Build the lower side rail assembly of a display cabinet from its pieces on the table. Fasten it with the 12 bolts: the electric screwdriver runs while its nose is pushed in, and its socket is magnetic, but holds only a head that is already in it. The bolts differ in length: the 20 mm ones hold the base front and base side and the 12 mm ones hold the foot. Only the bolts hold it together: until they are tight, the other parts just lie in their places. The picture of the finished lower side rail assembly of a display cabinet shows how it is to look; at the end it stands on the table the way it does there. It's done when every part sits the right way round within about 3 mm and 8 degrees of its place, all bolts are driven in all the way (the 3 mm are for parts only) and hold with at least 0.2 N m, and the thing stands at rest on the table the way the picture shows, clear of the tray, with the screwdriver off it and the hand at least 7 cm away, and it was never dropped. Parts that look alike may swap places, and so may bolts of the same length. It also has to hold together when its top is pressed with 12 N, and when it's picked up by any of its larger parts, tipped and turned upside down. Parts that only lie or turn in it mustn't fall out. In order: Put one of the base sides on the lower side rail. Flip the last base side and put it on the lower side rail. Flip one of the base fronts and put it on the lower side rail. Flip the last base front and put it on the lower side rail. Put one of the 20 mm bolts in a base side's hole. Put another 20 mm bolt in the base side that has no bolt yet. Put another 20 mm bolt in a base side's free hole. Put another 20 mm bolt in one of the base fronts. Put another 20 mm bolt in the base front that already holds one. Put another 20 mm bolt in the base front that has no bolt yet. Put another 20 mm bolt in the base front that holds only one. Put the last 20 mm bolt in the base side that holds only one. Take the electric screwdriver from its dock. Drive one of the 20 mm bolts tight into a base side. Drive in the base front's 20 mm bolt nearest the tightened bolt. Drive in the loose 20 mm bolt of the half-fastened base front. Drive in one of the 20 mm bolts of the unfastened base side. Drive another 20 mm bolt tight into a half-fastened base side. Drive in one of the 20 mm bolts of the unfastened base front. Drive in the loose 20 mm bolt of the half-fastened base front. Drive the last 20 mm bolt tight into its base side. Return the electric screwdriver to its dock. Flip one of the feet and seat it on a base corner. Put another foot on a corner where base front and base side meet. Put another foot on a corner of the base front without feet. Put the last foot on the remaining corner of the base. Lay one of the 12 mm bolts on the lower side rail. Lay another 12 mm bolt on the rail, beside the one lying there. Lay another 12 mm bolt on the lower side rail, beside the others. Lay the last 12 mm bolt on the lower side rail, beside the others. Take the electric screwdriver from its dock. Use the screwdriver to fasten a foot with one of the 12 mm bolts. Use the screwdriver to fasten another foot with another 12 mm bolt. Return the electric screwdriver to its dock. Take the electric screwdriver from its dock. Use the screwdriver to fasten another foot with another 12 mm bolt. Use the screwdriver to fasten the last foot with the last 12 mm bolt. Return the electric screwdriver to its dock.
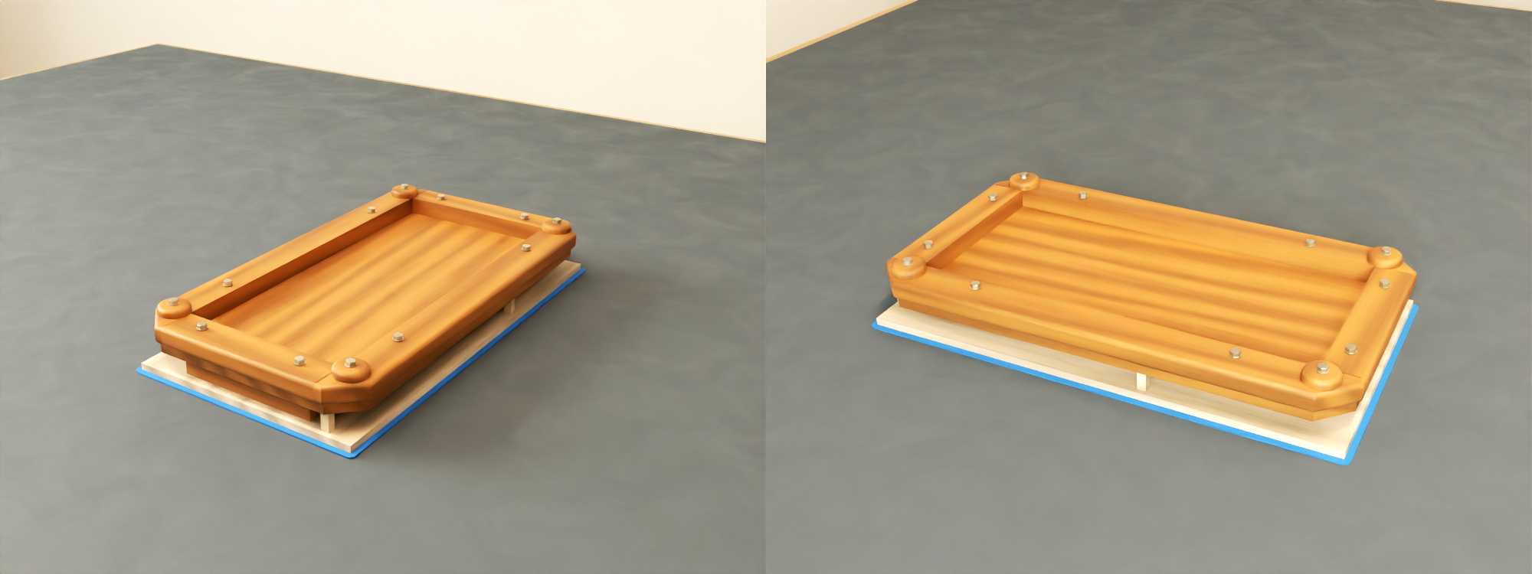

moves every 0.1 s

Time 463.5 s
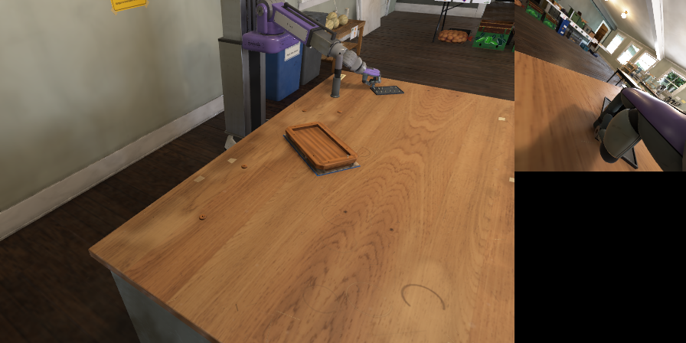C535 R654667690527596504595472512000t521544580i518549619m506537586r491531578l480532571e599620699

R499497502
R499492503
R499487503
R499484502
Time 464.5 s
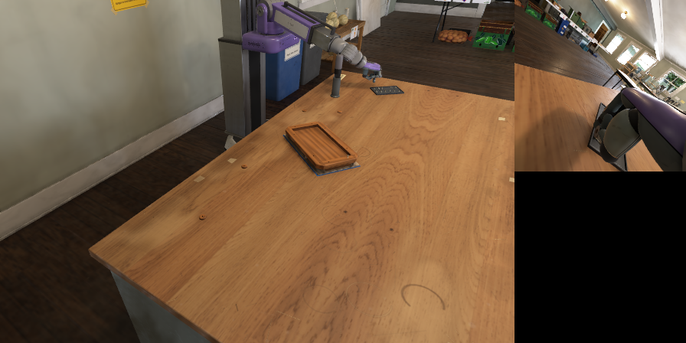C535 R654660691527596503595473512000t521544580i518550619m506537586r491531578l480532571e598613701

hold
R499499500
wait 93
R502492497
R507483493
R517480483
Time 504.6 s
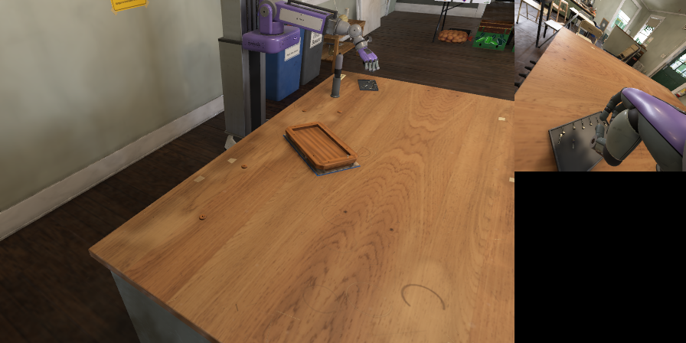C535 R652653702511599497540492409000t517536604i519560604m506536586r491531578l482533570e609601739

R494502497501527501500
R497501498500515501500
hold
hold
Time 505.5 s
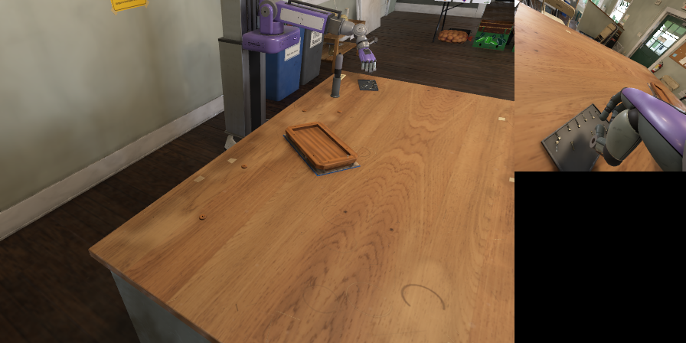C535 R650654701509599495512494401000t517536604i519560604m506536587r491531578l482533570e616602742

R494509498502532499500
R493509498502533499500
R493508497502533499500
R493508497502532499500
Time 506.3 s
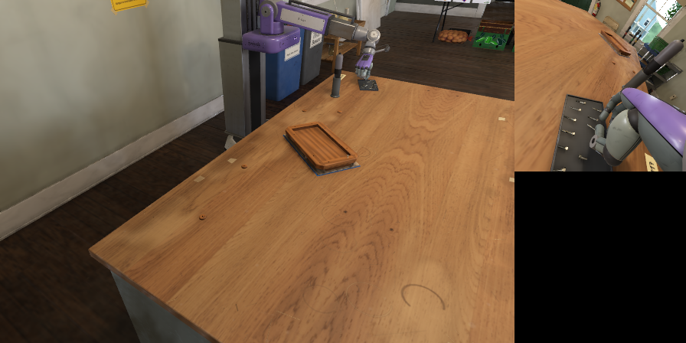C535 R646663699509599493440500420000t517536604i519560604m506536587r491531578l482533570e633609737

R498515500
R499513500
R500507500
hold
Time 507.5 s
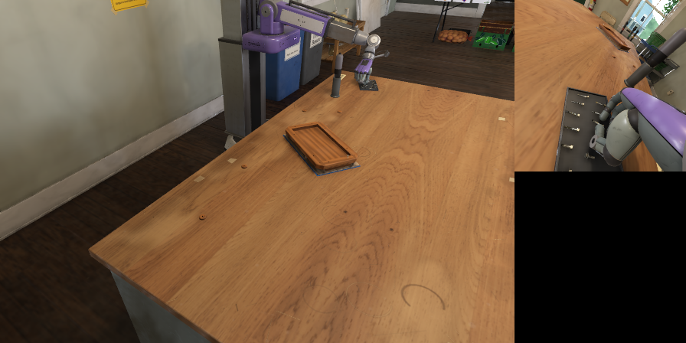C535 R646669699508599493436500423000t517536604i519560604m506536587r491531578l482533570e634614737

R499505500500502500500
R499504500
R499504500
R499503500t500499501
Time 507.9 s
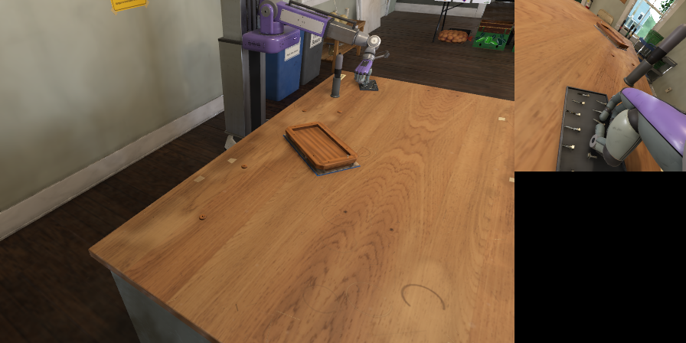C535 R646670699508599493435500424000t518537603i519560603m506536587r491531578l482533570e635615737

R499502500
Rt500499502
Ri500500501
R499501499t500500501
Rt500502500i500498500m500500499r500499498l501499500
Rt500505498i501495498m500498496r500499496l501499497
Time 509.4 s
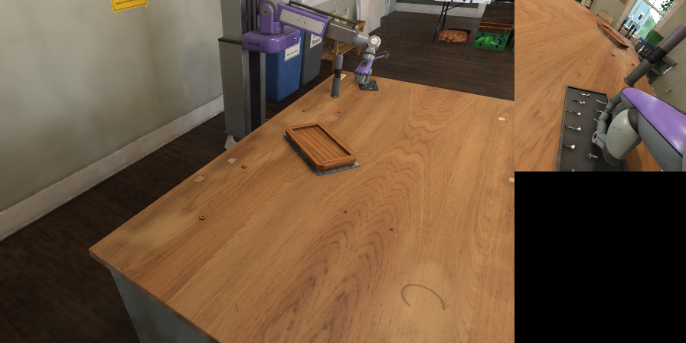C535 R646670699508599493435500424000t518542601i520554601m507533576r492529569l483531561e635615737

Ri500499500
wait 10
R499501500
R499495500
R499487498
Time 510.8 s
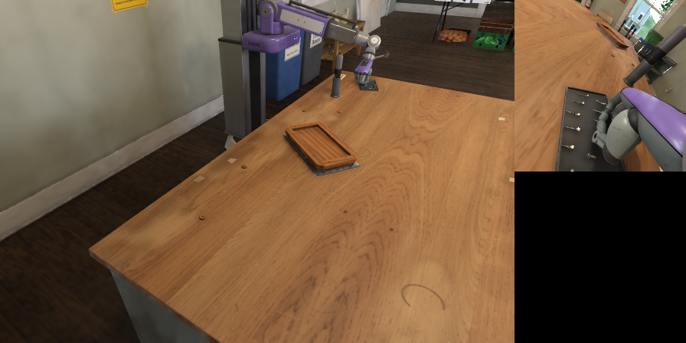C535 R645669699508599493435500424000t518543602i520554602m507533575r492529569l483531560e635614737

R494477488499502498500t500503499
R488471476498505497500
R483469466498507496500
R480471460498508496500
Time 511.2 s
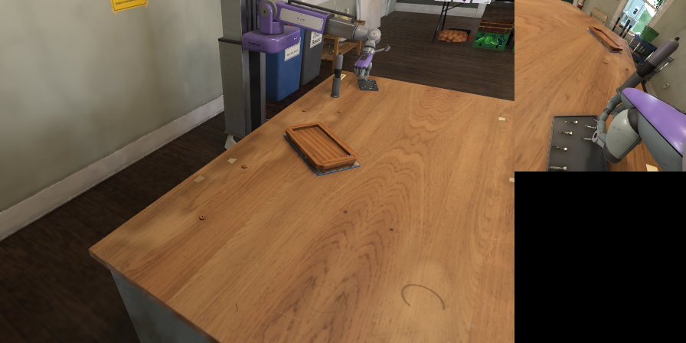C535 R641658689512599491430501429000t518544602i520554602m507533575r492529569l483531560e631606730

R478473458497509496500
R478473457497509496500
R477475456497509496500
R476478455497509497500
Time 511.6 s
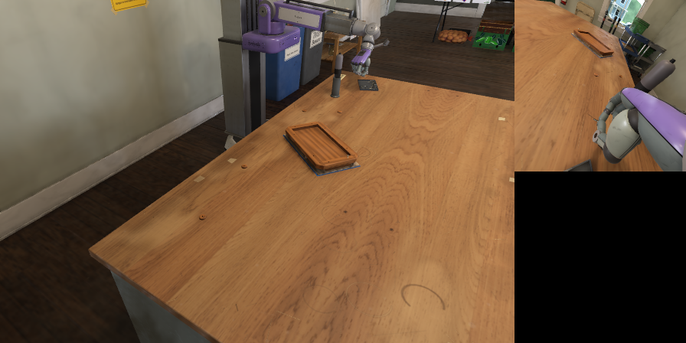C535 R632647671516598486421504438000t518544602i520554602m507533575r492529569l483531560e625597715

R475484455497509498500
R474489454498509498500
R473494453499509499500
R473498453499508500500
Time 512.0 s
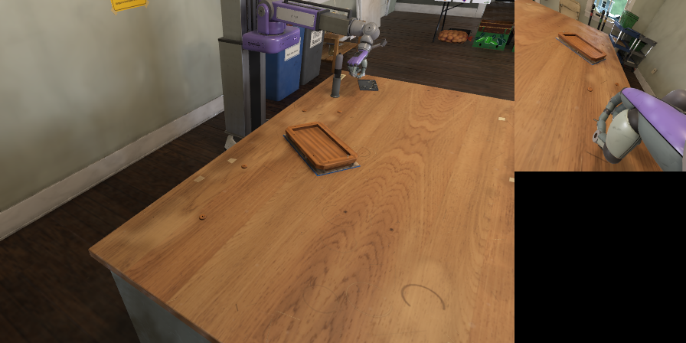C535 R622643651516597482414504449000t518544602i520554602m507533575r492529569l483531560e618593698

R473500454499505501500
R471500454500501503500
R470499454502493505500
R469499454503486507500
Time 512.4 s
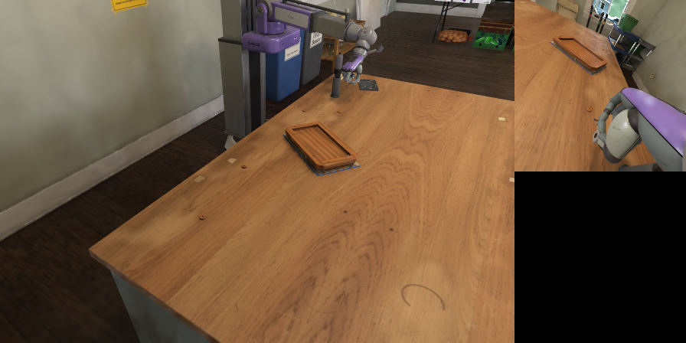C535 R610644632511598485416501446000t518544602i520554602m507533575r492529569l483531560e611593680

R467500455503480509500i500498499
R467500456503477510500t501503498i501497499m500500499r500500497
R466500457504475512500t501504497m500500498r500500496l501500499
R466499458503475513500m500500497l501500498
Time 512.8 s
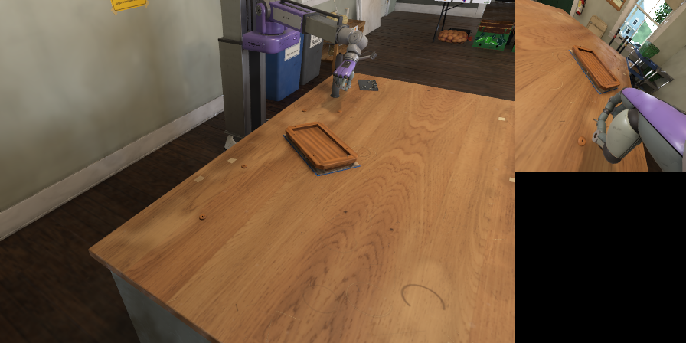C535 R596644614500600492438494422000t518544602i520554603m507533574r492529567l483531559e599594665

R465499458503474515500i500497498m500500496r500500496
R464499460502474516500r500500496l500500499
R464501461502474517500i500496498l500500499
R464502462502473519500
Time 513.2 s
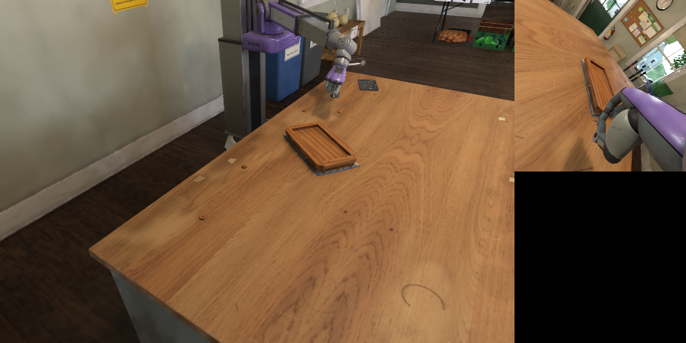C535 R581644597480598493472487405000t518544602i519554603m507533571r492529564l483531557e586595653

R465505462503473521500m500500499
R465508465503473522500
R464512465503473523500
R463513465503473524500i501496497
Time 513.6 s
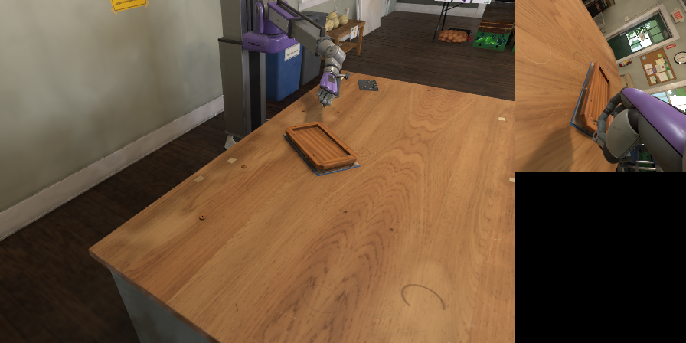C535 R565648582454588485512490401000t518544602i519554603m507533570r492529564l483531557e575601642

R466513467502474524500
R470511471501476522500
R478512479501482517500t500504498
R488514489500490510500
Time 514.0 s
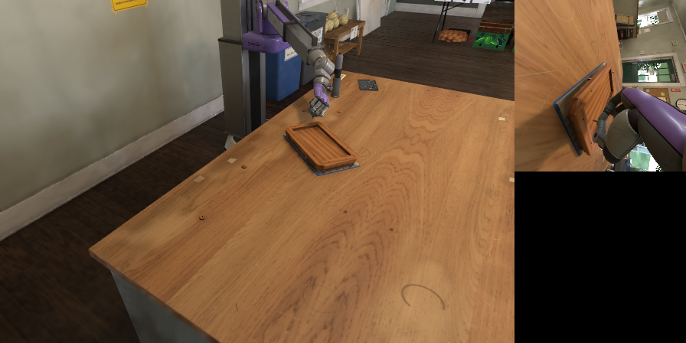C535 R553653570438573472541500409000t518544602i520554603m507533570r492529564l483531557e564608633

R497510497
hold
R500500501500499500500
hold
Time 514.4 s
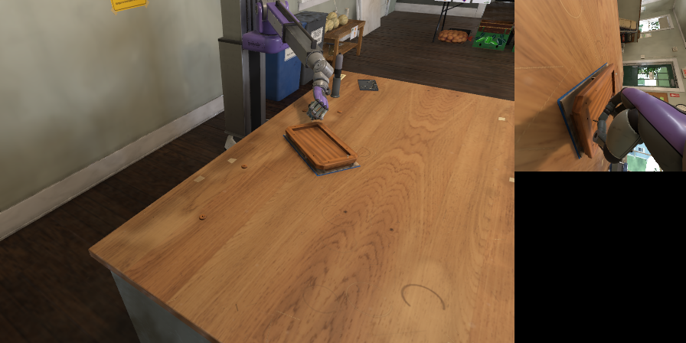C535 R553655570437572470544501410000t518544602i520554603m507533570r492529564l483531557e564611633

hold
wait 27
Rt501503499
hold
hold
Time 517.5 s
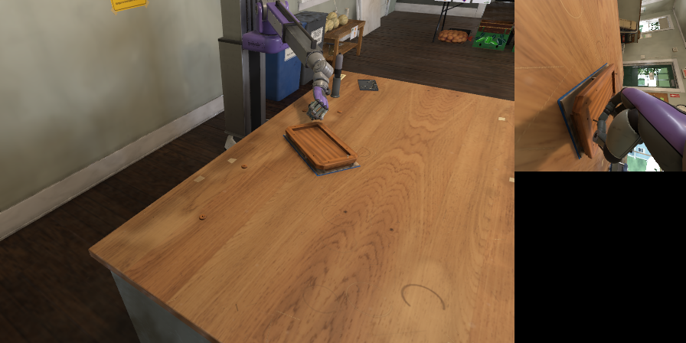C535 R553655570437572470544501410000t518544602i520554603m507533570r492529564l483531557e564611633

hold
R500499501499500502500t500502499
R501499501496500507500i500497498l501500501
R501500502494500512500t500501499i500498498m500500502l501500502
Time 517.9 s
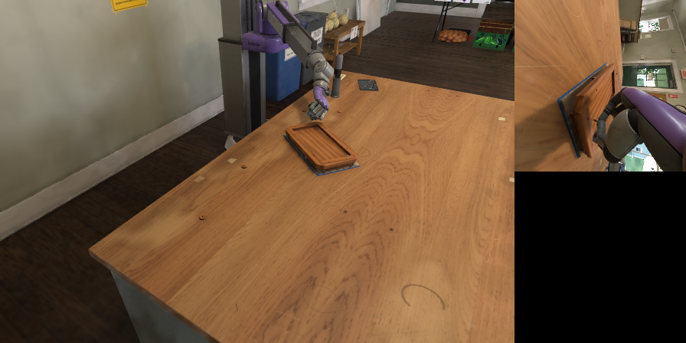C535 R553655570435569469543500410000t518544603i519554603m507533570r492529564l483531557e565613634

R502501502493500515500t500501500m500500503r500500501l501500503
R502501502492500515500m500500504r500500502l500500504
R502501502492500515500i500499499m500500504r499501502l500500504
R502501502493500514500m500501504r499501502l500500504
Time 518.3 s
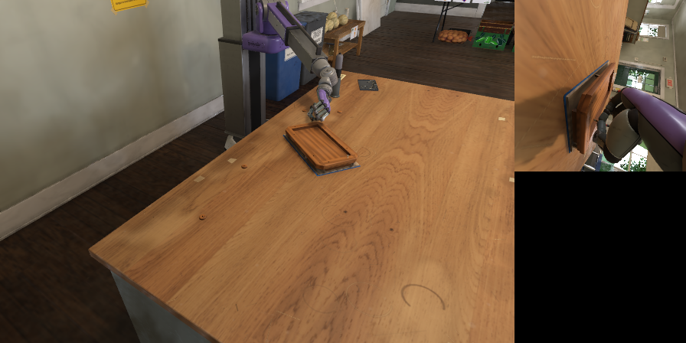C535 R553655570422551462544500410000t518544603i520554603m507533574r492529567l483531560e571620637

R501503501495501510500t501500500m500501503r500500502l501500504
R500503501497500506500m500501503
R500501501r500500501
Rt499500500m500500502l500500502
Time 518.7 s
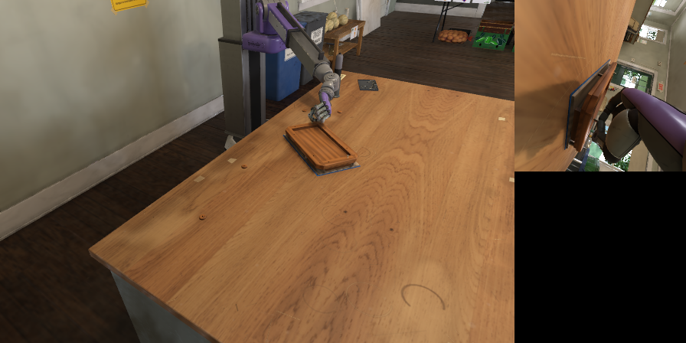C535 R553656570418541460543500410000t518543603i520554602m507534578r492529570l483531562e573625638

hold
hold
hold
hold
Rm500500501l501501502
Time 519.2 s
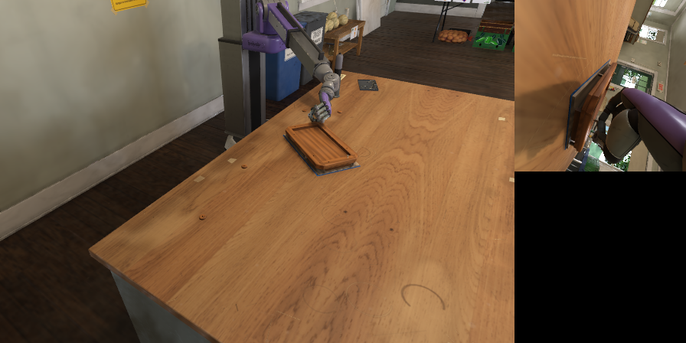C535 R554656570418541460543500410000t518543603i520554602m507533579r492530571l483531564e574625638

hold
R500500501
Rl500500501
R500501501
hold
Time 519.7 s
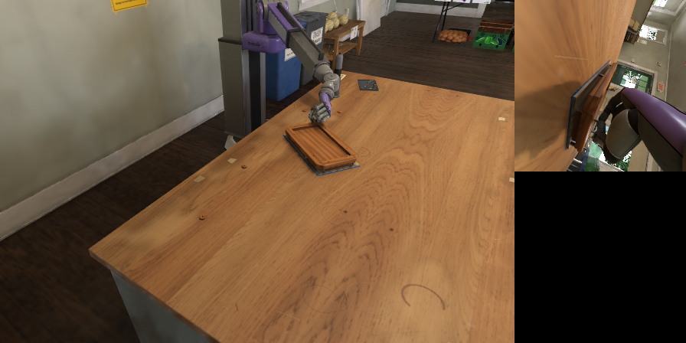C535 R554656570418541460543500410000t518543603i520554602m507533579r492530571l482531564e574626638

R499501500
Rr500500499
hold
R500499501
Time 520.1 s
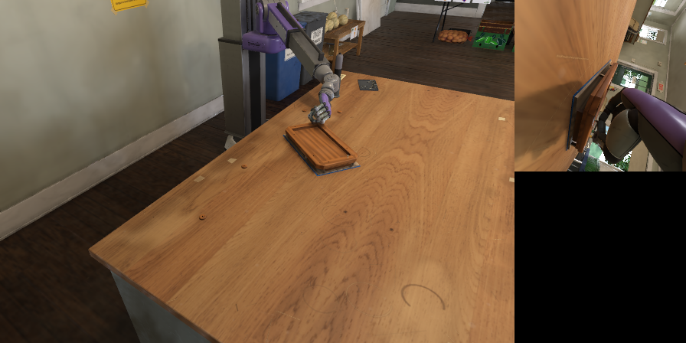C535 R554657570418541460543500410000t517543603i520554602m507533580r492530571l483531564e573626638

hold
hold
hold
hold
hold
hold
hold
hold
R500500501
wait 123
Ri500499500
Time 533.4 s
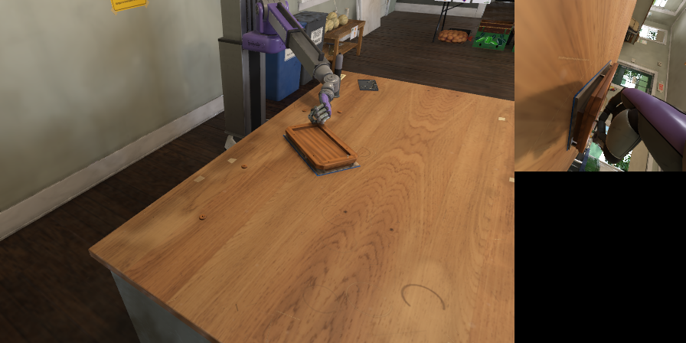C535 R554657570418541460543500410000t517543603i520554602m507533580r492530571l483531564e574627638

Ri500501500
Rt500499500
Rt500498500
Rt500495501i499504501m500501502r500500502l500500502
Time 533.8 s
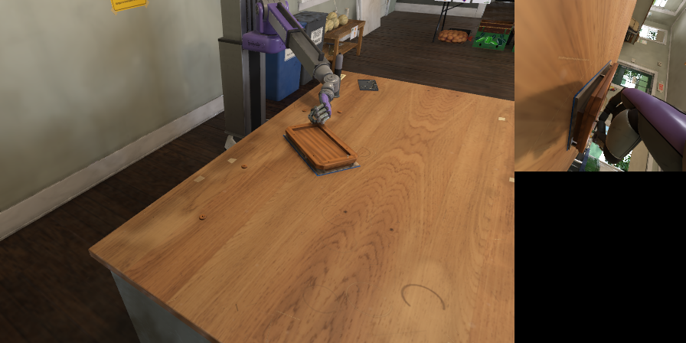C535 R554657570418541460543500410000t517542603i520555602m507533580r492530571l483531564e574627638

Rt500495501m500502505r500501503
Rm499502505l500501502
Rm499502504r499501505l500501504
R500500501t500496501i499503501m500501503l500501504
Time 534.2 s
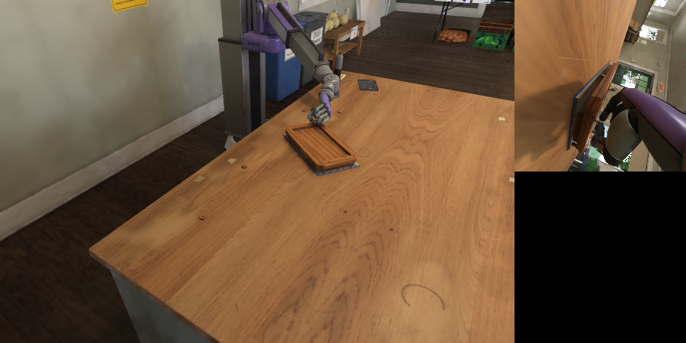C535 R554657570418541460543500410000t517538604i519559604m506536585r492531575l483532567e574627638

hold
Rt500497500l500501502
Ri500501500
R500498501
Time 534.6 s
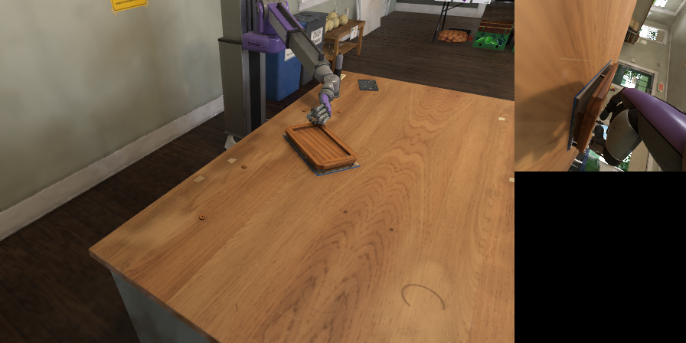C535 R554657571418541460543500410000t517534604i518561604m507536586r491531578l482532570e574627638

R501496501
R503494502
R505491503t500502500i500499500
R506482505499502498500t500502499i500498499m500500499r500500499l500500499
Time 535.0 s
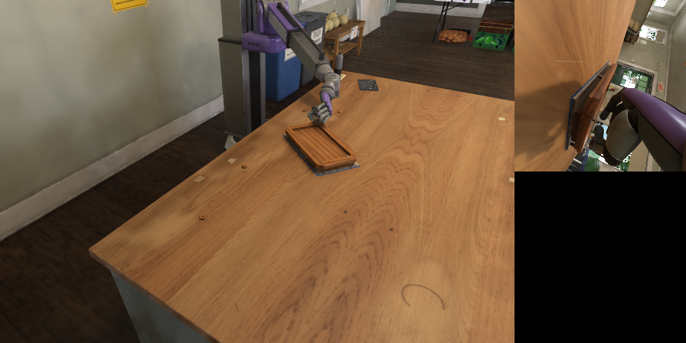C535 R555656571418541460543500410000t517534604i518562604m507536586r491531578l482532570e575625638

R508472508498503494500m500499497r500499497l500499498
R517466517495507484500t500502499m500499496r501499496l501499497
R526467526492511474500i500499500m500498496r501499496l501499497
R533467531490513470500m500499497r500499496l501500497
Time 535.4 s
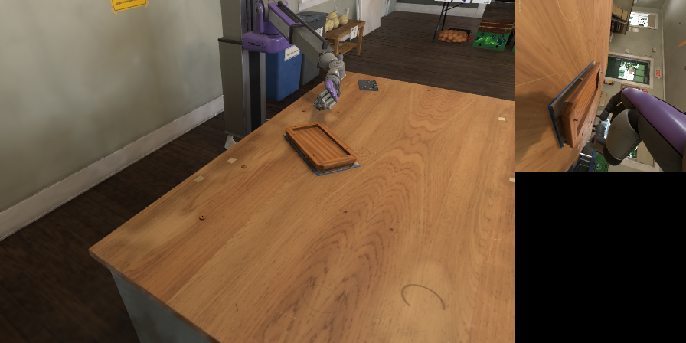C535 R562644577424555465533486407000t517537603i519560603m507535583r492530575l483531567e579613644

R533468533491514469500i500499500m500499497
R533471534492514469500t500499501i500500501m500502505r500501503l499500503
R532474534493515469500r500501503
R534481536494515470500r500501503l500500504
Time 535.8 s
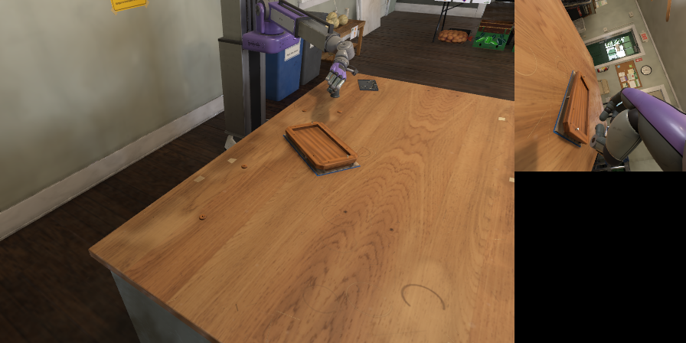C535 R576633591448580469504466406000t517537603i519559604m507536585r492530575l482531568e587598656

R535488538496516470500r500501503l500501503
R535494539497516471500
R534497540499516472500l500501501
R533498542500516473500
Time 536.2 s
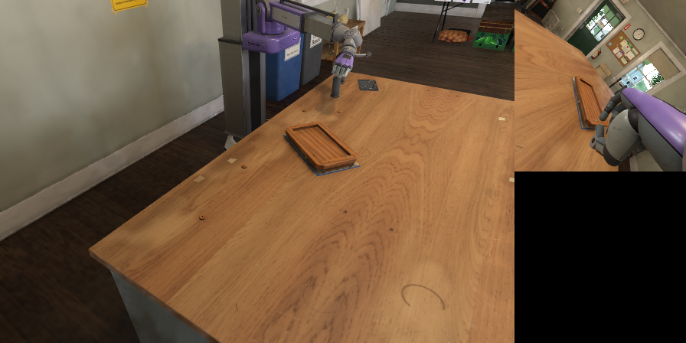C535 R592631607478594473469468411000t517536604i519559604m507536587r492531578l482532571e595591668

R532499543500516474500
R531500544501516476500
R531499545502515477500
R530500544503513480500
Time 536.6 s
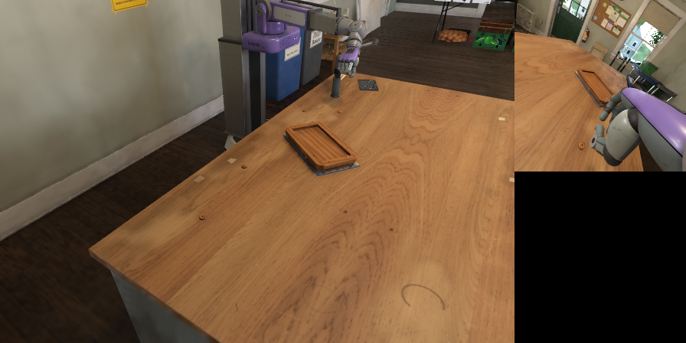C535 R606631625506597476441484421000t517536604i519559604m507536587r492531578l482532571e601587682

R529501544503510483500
R528501545503504489500
R529500547502498494500
R528501547502494498500
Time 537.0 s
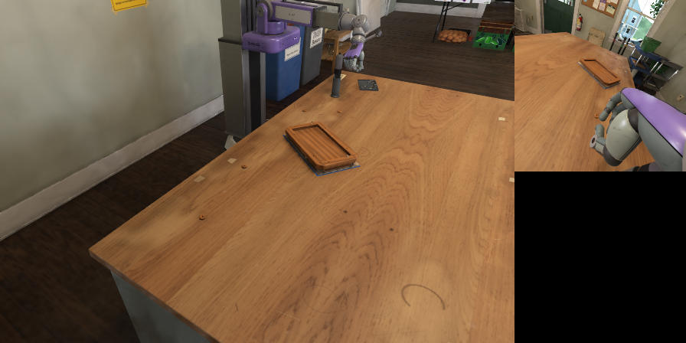C535 R619631644521595478434497425000t517536604i519559604m507536587r492531578l482532571e607585697

R526503546502492499500
R524511545502491501500
R523519545503491502500
R523526543503491504500
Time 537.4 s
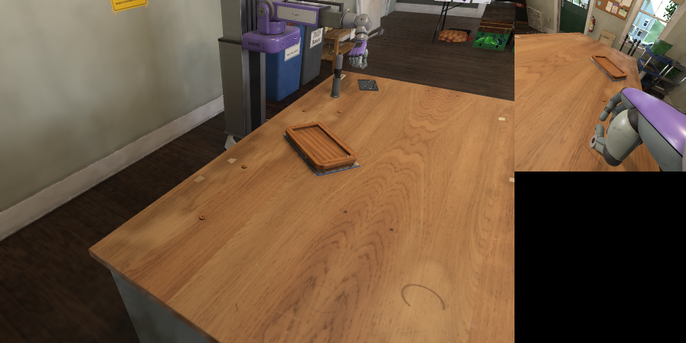C535 R628634660522596481442498419000t517536604i519559604m507536587r492531578l482532571e612588713

R521529540504491504500
R519533538504492505500
R518534537505492505500
R518536537505492505500
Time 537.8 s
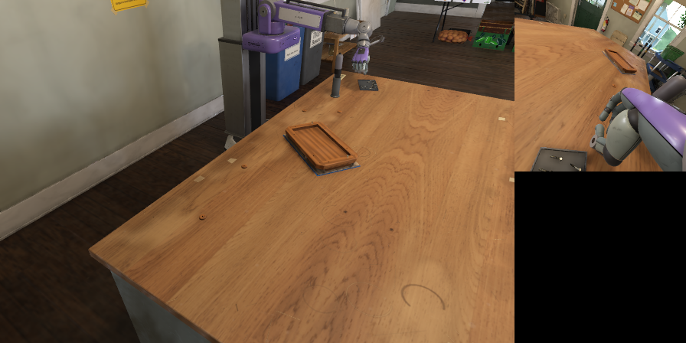C535 R637649679517598489453499412000t517536604i519559604m507536587r492531578l482532571e618598725

R516535535504493505500
R514533531504494505500
R511529525503495504500
R507524515502497503500
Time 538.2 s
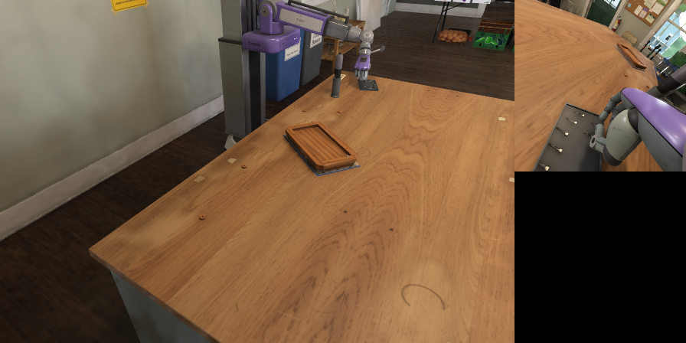C535 R643663692511599495461500408000t517536604i519559604m507536587r492531578l482532571e624608734

R502519506
R500511501501499500500
hold
R499499500
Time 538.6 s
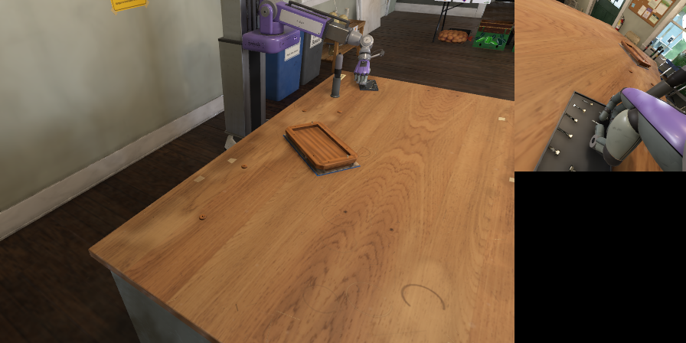C535 R644668694510599496462500407000t517536604i519559604m507536587r492531578l482532571e625613735

hold
hold
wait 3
R499501499500499500500
R498503499
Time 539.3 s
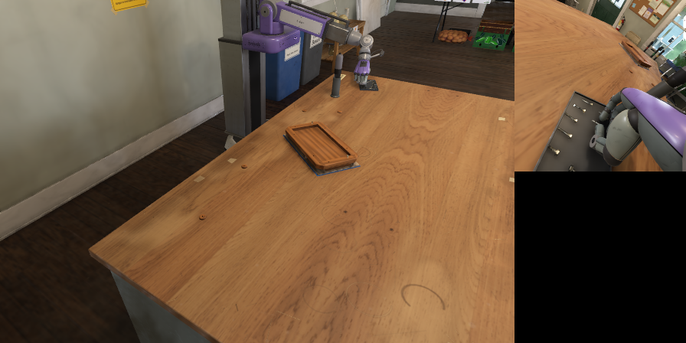C535 R644669694510599496463500407000t517536604i519559604m507536587r492531578l482532571e625613735

R498505499500499500500
R499505500
R499504500
Ri500501500
Rt500499501
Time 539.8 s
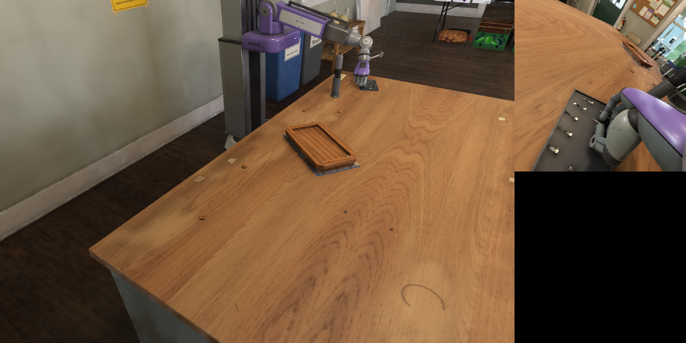C535 R644670694510599496464500407000t518537603i519559603m507536587r492531578l482532571e624614735

R500502500
hold
Rt500500502i500500501
Rt500500501
Rt500503499i500497499m500499498r500499498l500500498
R499501500t501505498i501495498m500498496r500499496l501499496
Rt501505498m500498496r500499496l502499496
Rt500504499i500496498m500498496r500499496l502499496
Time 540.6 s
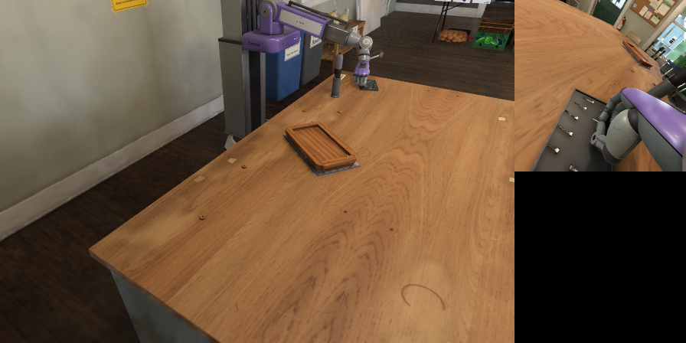C535 R644670694510599496464500407000t518541601i520555602m507535583r492531575l483532567e624614735

R500501499t500503500m500498496r500499496l501499496
Rt500502501i500499500m500498496r500499496l501499496
Rt500502500m500499496r500499496
Rr500499496l500500498
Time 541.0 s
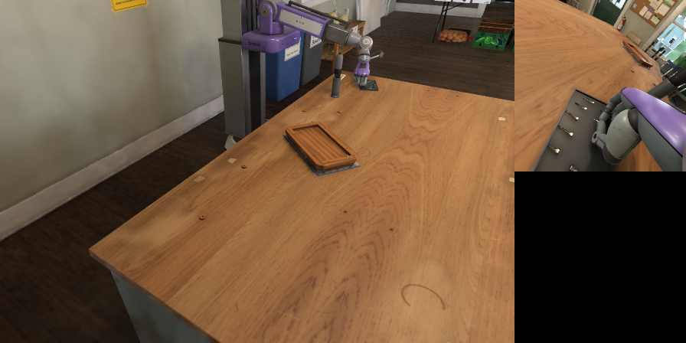C535 R644670694510599496464500407000t518542602i520554601m507532578r492529570l484530562e624614734

Ri500499500m500500498
Rm500501498r500500497
hold
hold
hold
hold
hold
hold
Rt500502499
hold
hold
Ri500499501
hold
hold
Rt501503499
hold
R499502500
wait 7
Ri500500501
hold
hold
hold
hold
R499501500
